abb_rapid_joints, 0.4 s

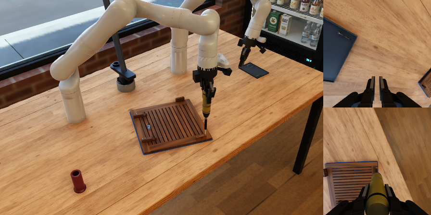R joints 34 48 -1 45 1 85 -150, 583 30 1000, 2 1 -100, 91 -42 1, 33. L joints -62 37 -18 108 -7 53 26, 341 539 854, 1 -38 -92, 42 -84 35, 9. Camera 1337 -752 1770, -64 47 -61, 62 79 -4
T_ROB_R: MoveAbsJ [34.1,48.1,-1.0,45.2,0.8,85.2,-149.8], vmax, fine, tool0;
T_ROB_R: g_MoveTo 32.9;
T_ROB_L: MoveAbsJ [-62.0,36.5,-17.6,107.9,-7.0,53.1,26.3], vmax, fine, tool0;
T_ROB_L: g_MoveTo 9.5;

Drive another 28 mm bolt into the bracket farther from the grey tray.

T_ROB_R: MoveAbsJ [34.1,48.1,-1.0,45.1,0.8,85.3,-149.8], vmax, fine, tool0;
T_ROB_R: g_MoveTo 23.0;
T_ROB_L: MoveAbsJ [-59.0,34.4,-10.4,107.7,-7.1,50.2,13.5], vmax, fine, tool0;
T_ROB_L: g_MoveTo 9.7;
